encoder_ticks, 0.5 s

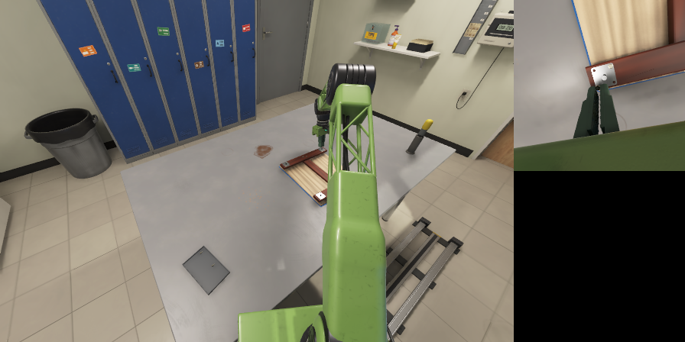R joints 15 59 69 -9 61 144, 990 -282 34, -19 -9 -98, -43 90 0, 6. Torso joints 580. Base. Head -5 42. Camera 23 187 748, 74 -7 -67, -9 -100 0
2219,2721,2828,1950,2748,3687,6,580,0,0,2048,1990,2526

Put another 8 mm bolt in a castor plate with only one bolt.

2219,2724,2827,1950,2745,3688,0,580,0,0,2048,1992,2527
